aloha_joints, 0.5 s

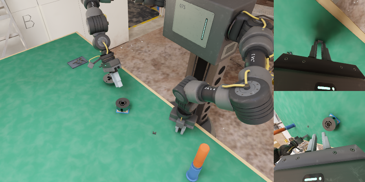R joints 97 33 -108 108 -41 10 -11, 507 -69 156, 0 58 -82, 0 -82 -58, 18. L joints 92 33 -123 126 -62 -17 -159, 384 239 14, 0 0 -100, -38 92 0, 15. Torso joints 689. Base. Camera 885 548 827, -44 -56 -71, -78 62 0
[1.604, 0.575, -2.148, 2.202, -1.083, -0.296, -2.771, 0.13, 1.700, 0.568, -1.881, 1.889, -0.708, 0.170, -0.200, 0.16, 0.689, 0.000, 0.000, 0.000]

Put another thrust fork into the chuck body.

[1.628, 0.634, -2.015, 2.171, -0.969, -0.162, -2.584, 0.07, 1.698, 0.567, -1.882, 1.886, -0.707, 0.170, -0.202, 0.16, 0.690, 0.000, 0.000, 0.000]
